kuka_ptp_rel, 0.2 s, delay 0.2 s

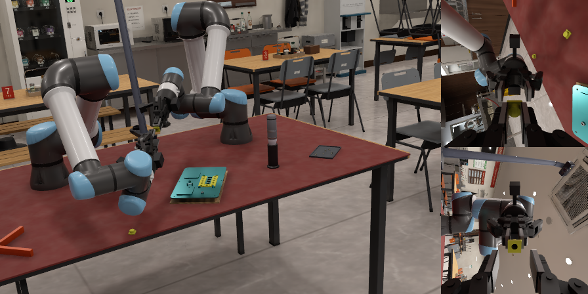R joints 0 50 78 7 55 66, 475 -150 974, -70 58 42, 26 -34 90, 37. L joints 45 17 125 207 95 -93, 418 -103 1008, 70 -58 -42, -27 33 -90, 14. Camera 1955 -729 1427, -83 47 -30, 50 86 -6

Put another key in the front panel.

R: PTP_REL {A1 0.63, A2 -1.03, A3 1.12, A4 0.02, A5 -0.67, A6 -0.15}
R: GRIP(39.6)
L: GRIP(9.3)
